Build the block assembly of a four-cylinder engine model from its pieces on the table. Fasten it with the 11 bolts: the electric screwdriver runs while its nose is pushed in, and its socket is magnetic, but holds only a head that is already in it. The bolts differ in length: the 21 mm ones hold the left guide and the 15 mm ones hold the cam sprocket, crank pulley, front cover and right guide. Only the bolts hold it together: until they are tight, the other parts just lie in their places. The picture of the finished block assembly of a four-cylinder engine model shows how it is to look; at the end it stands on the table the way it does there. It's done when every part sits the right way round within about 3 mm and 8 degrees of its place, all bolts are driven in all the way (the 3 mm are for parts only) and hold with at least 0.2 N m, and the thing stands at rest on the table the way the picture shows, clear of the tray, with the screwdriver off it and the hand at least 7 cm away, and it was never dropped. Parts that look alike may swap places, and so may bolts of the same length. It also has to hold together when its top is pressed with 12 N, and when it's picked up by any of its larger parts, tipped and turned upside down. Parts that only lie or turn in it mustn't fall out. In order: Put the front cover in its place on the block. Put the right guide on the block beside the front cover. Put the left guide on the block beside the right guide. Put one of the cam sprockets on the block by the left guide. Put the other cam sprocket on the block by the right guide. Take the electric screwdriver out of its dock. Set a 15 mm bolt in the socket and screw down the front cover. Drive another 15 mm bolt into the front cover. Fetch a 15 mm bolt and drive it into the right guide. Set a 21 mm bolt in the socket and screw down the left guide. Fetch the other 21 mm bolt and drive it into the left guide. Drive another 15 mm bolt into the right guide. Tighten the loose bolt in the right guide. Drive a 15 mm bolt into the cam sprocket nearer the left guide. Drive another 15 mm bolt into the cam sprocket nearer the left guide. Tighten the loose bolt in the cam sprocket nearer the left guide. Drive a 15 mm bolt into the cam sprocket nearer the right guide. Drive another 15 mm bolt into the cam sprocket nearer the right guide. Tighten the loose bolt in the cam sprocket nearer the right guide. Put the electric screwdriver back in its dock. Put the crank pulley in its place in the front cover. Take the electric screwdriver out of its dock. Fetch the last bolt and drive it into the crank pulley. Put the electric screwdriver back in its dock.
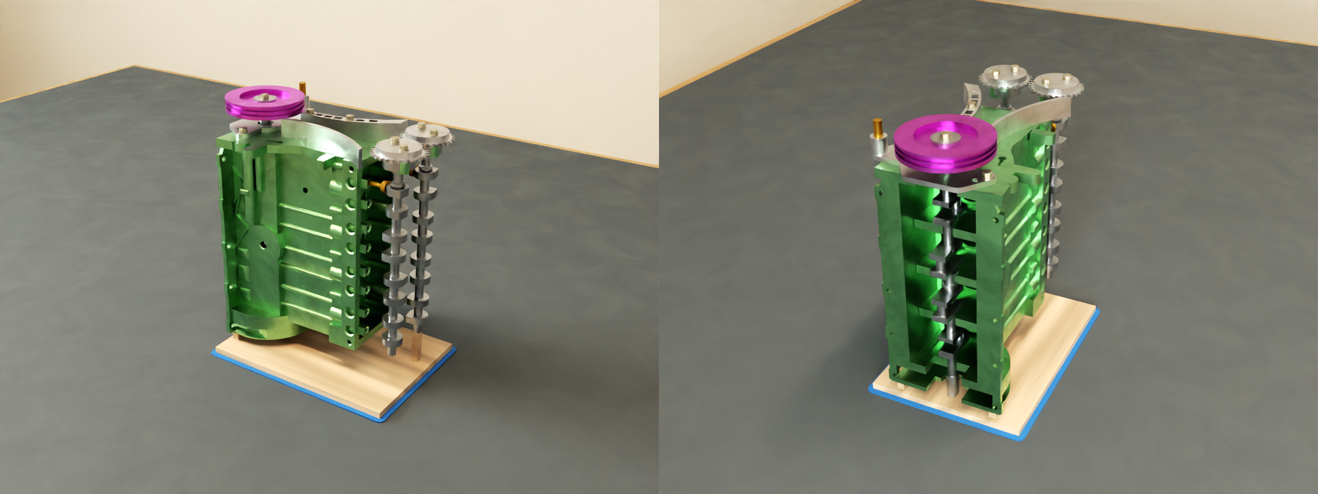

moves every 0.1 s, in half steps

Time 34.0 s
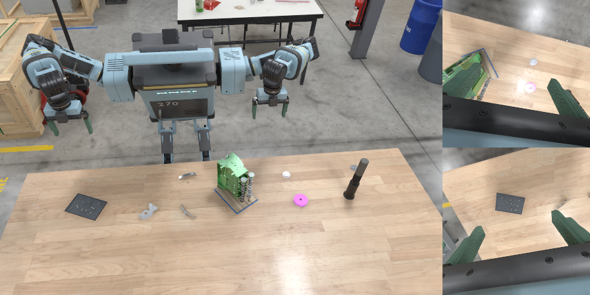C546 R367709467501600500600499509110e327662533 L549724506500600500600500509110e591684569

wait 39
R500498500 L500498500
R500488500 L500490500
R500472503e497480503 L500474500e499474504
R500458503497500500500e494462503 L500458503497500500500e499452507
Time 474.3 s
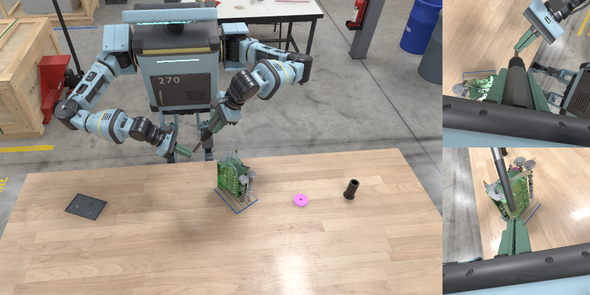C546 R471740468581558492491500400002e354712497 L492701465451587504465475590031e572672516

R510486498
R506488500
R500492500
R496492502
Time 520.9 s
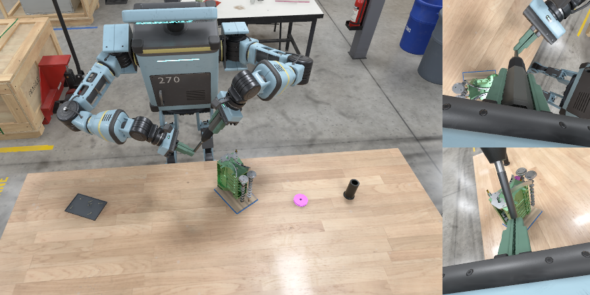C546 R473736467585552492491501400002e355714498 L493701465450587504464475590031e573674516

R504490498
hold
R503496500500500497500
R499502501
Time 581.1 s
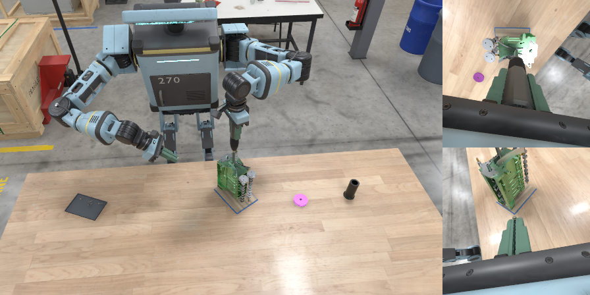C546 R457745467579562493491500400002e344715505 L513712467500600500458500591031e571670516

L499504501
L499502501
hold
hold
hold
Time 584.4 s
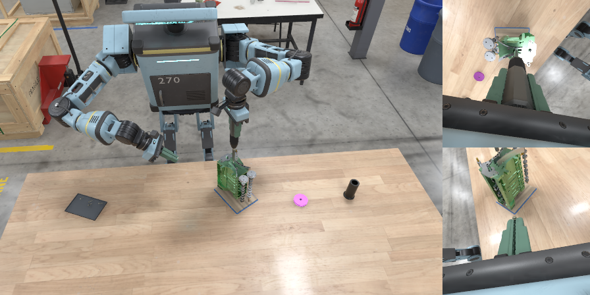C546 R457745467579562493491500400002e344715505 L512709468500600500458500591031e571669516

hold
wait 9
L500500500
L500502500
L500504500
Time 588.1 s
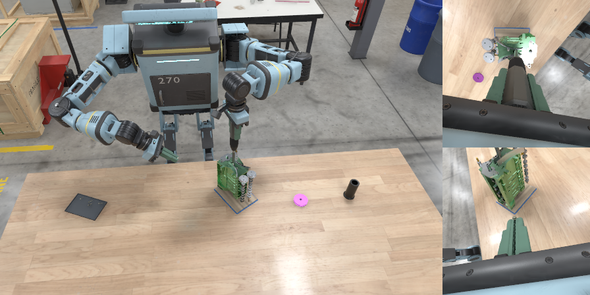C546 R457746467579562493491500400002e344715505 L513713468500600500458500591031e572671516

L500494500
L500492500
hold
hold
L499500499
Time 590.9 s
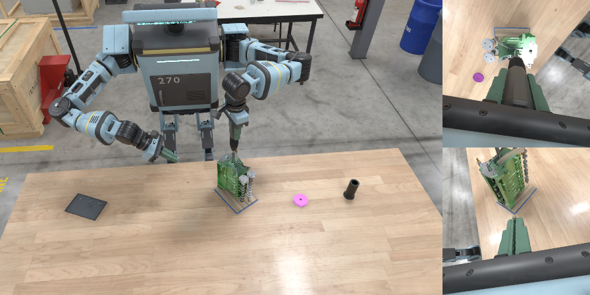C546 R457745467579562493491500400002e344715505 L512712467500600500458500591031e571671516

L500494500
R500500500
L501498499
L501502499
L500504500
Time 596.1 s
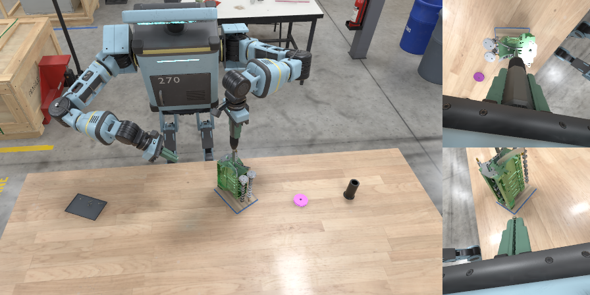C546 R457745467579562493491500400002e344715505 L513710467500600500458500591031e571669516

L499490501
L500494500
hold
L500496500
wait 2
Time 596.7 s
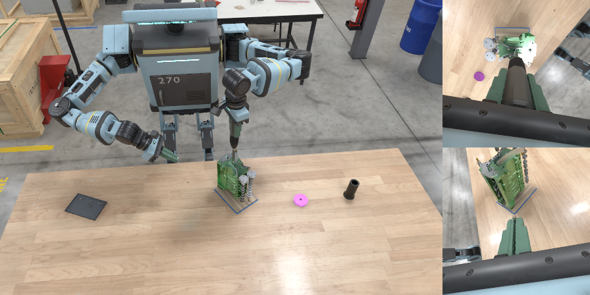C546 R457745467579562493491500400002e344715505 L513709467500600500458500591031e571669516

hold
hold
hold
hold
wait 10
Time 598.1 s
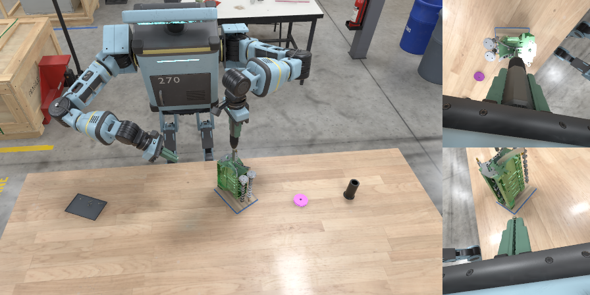C546 R457745467579562493491500400002e344715505 L513709467500600500458500591031e571669516

hold
hold
L500500500
L500502500
L499506499
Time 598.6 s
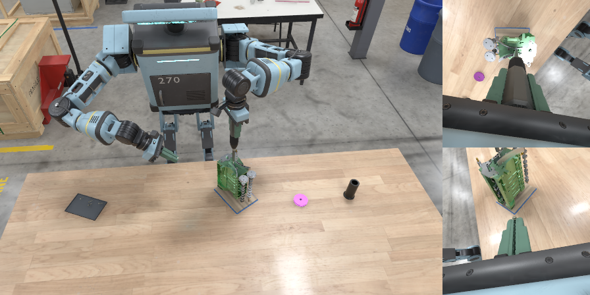C546 R457745467579562493491500400002e344715505 L512710467500600500458500591031e571669516

L499510499
L497512500
L499510501
L501506501
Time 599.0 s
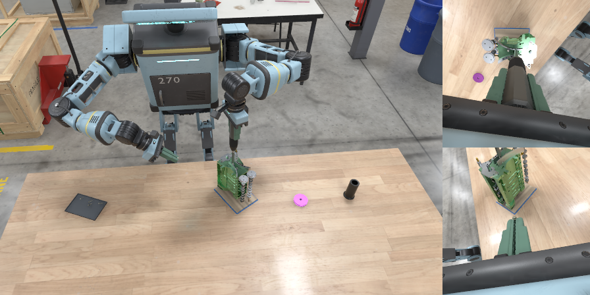C546 R457745467579562493491500400002e344715505 L512713467500600500458500591031e571670516

L501502501
L500502500
hold
hold
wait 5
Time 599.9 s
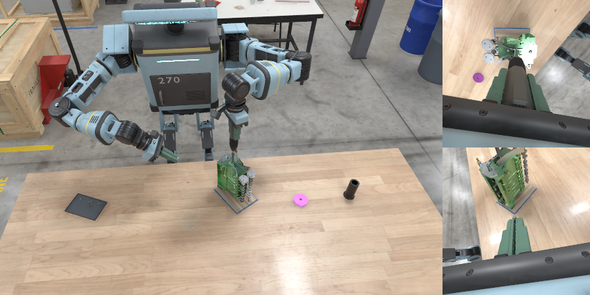C546 R457746467579562493491500400002e344715505 L512713467500600500458500591031e571670516

hold
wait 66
L501500499
L503498500
L503494500
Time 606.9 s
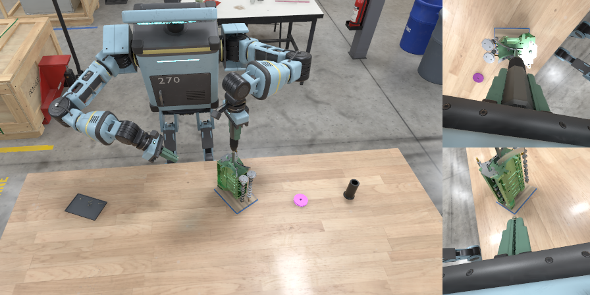C546 R457746467579562493491500400002e344715505 L513713467500600500458500591031e571670516

L501494501
L500494503
L500498503
L501500501
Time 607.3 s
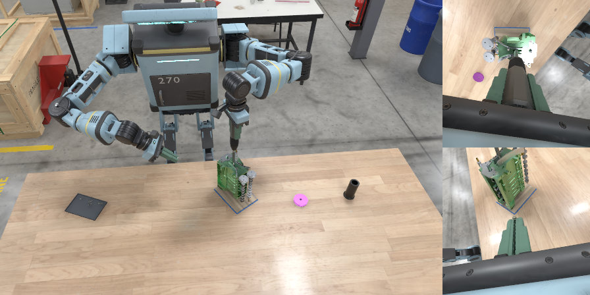C546 R457745467579562493491500400002e344715505 L513712468500600500458500591031e572670516

L501504501
L500504500
hold
hold
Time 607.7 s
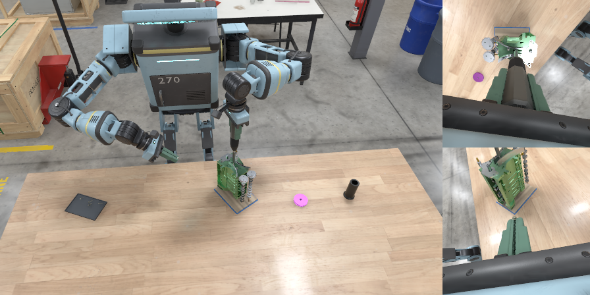C546 R457745467579562493491500400002e344715505 L513713468500600500458500591031e572670516

hold
L500502500
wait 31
L500500500
L500498500
L500494497
hold
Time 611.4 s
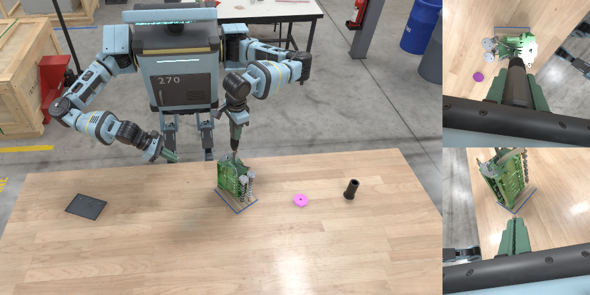C546 R457745467579562493491500400002e344715505 L513712467500600500458500591031e572670516

L499494499
hold
L499498501
L500502500
L500504500
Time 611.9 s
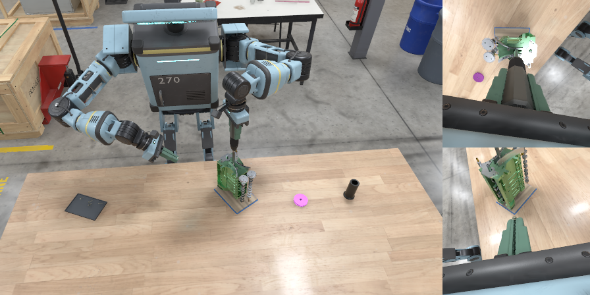C546 R457745467579562493491500400002e344715505 L513712468500600500458500591031e571670516

hold
hold
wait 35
L500496500
L499494499
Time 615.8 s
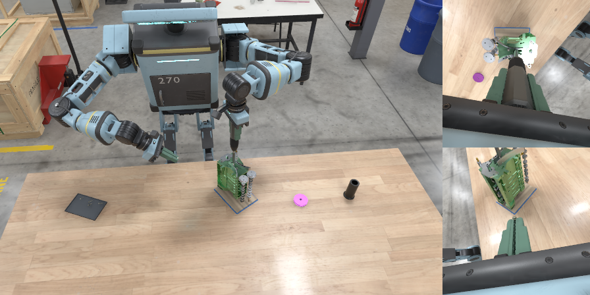C546 R457745467579562493491500400002e344715505 L513713467500600500458500591031e572670516

L497492500
L499496501
hold
L501502501
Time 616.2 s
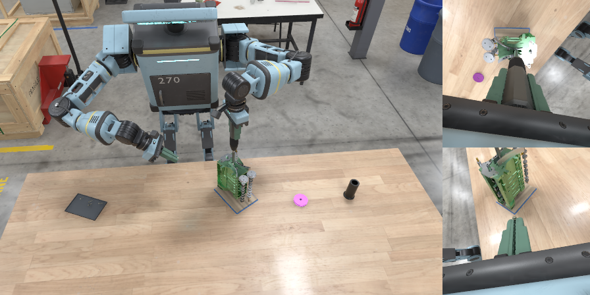C546 R457745467579562493491500400002e344715505 L512712468500600500458500591031e571670516

L500504500
hold
L500502500
hold
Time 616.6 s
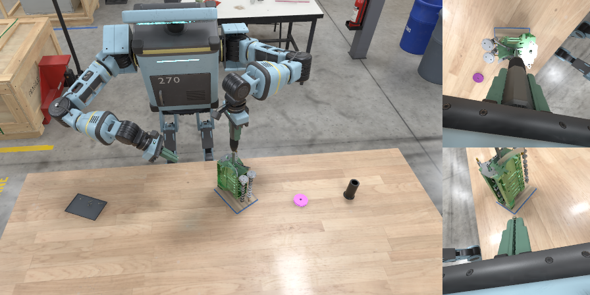C546 R457745467579562493491500400002e344715505 L513713467500600500458500591031e571671516

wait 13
L500500500
L500506500
L500512500
L500512500
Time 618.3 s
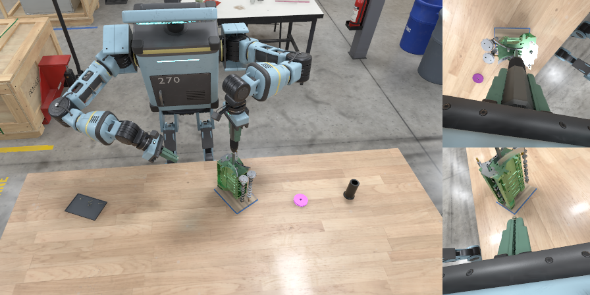C546 R457745467579562493491500400002e344715505 L513715467500600500458500591031e572671516

L499510501
hold
hold
hold
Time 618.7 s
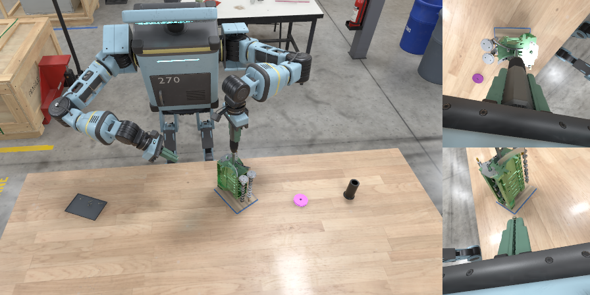C546 R457746467579562493491500400002e344715505 L512716468500600500458500591031e572672516

hold
L500506500e501518499
L500510500
hold
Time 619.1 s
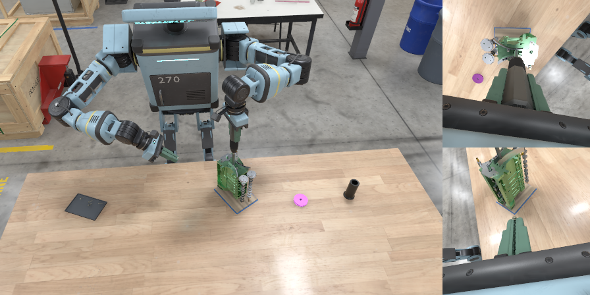C546 R457745467579561493491500400002e344714505 L513716468500600500458500591031e572674516

hold
L500508500
hold
hold
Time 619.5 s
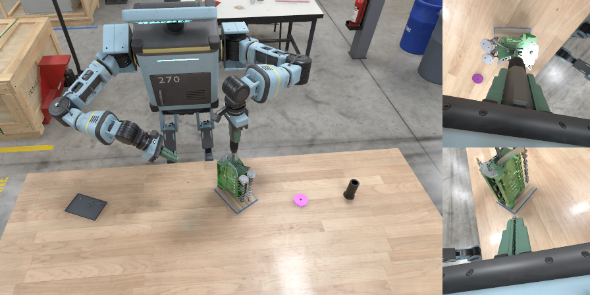C546 R457746467579562493491500400002e344715505 L513716467500600500458500591031e572674515

L500510500
hold
hold
hold
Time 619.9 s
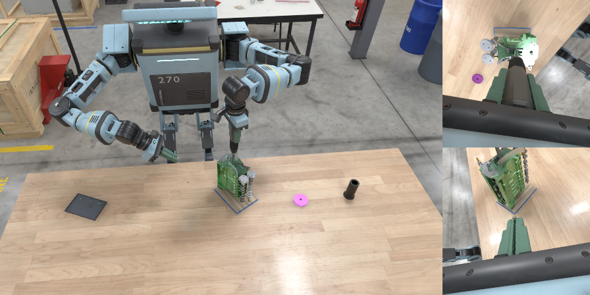C546 R457745467579562493491500400002e344715505 L513716467500600500458500591031e572674515

L500510500
hold
hold
hold
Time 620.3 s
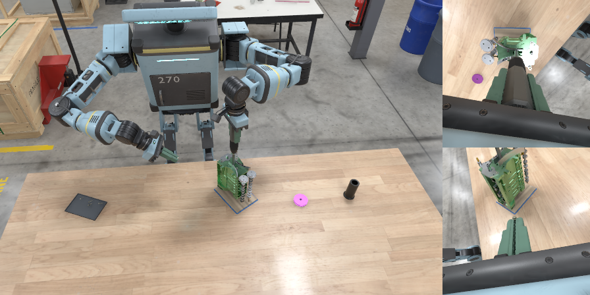C546 R457745467579562493491500400002e344715505 L513717467500600500458500591031e572674515

hold
L500510500
hold
hold
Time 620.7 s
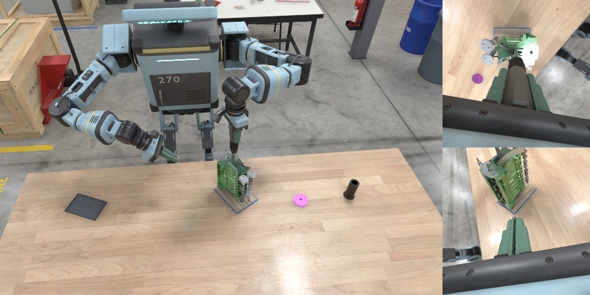C546 R457745467579562493491500400002e344715505 L513717467500600500458500591031e572674515

L500510500
hold
hold
L500510500
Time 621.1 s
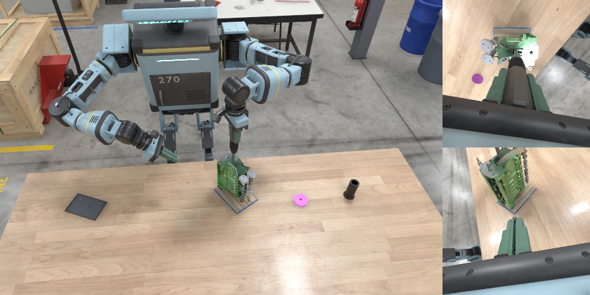C546 R457745467579562493491500400002e344715505 L513717467500600500458500591031e572674515

hold
hold
L500510500
hold
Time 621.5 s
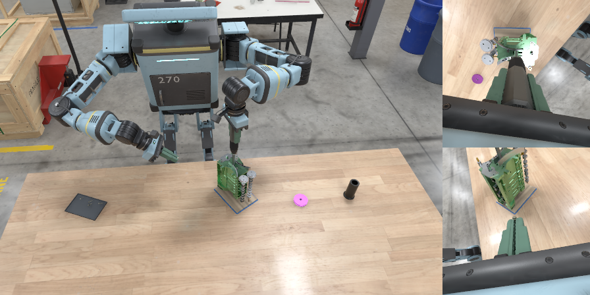C546 R457745467579562493491500400002e344715505 L513717467500600500458500591031e572674515

hold
L500510500
hold
hold
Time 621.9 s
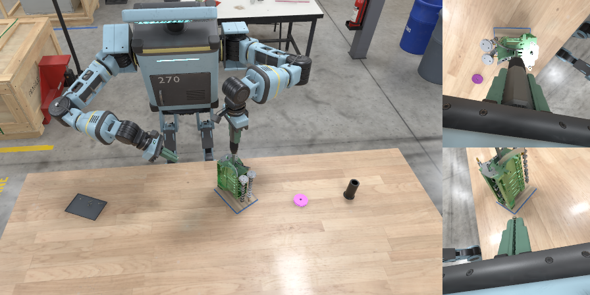C546 R457745467579562493491500400002e344715505 L513717468500600500458500591031e572674515

L500510500
hold
L500510500
L500512500
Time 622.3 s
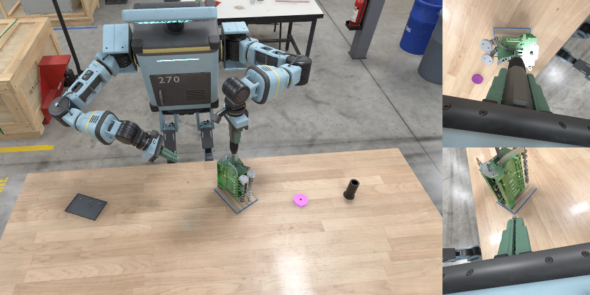C546 R457745467579562493491500400002e344715505 L513717468500600500458500591031e572674515

hold
hold
hold
hold
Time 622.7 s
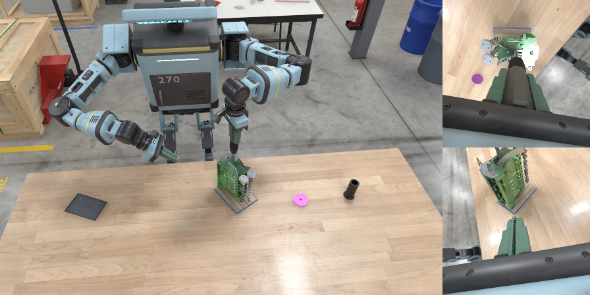C546 R457745467579562493491500400002e344715505 L513717468500600500458500591031e572674516

hold
hold
hold
hold
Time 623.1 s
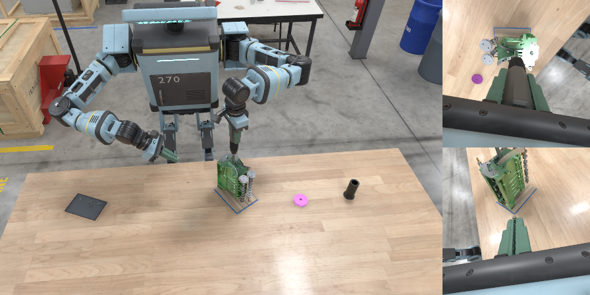C546 R457745467579562493491500400002e344715505 L513717468500600500458500591031e572675516

hold
hold
hold
hold
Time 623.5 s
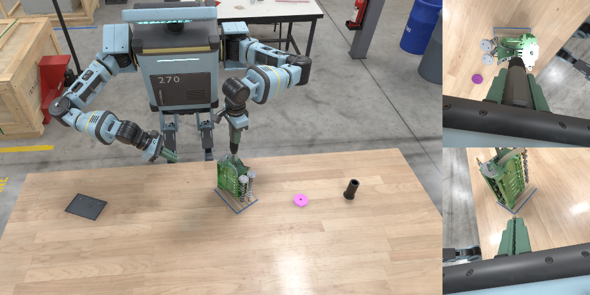C546 R457745467579562493491500400002e344715505 L513717468500600500458500591031e572675516

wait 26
L500510500
hold
hold
hold
L500512500
hold
hold
hold
hold
hold
hold
hold
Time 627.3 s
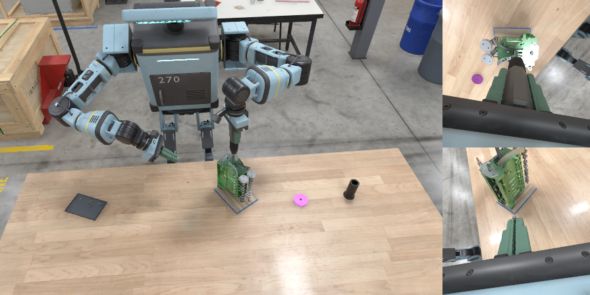C546 R457745467579562493491500400002e344715505 L513717468500600500458500591031e572675516

hold
hold
hold
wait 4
L500508500
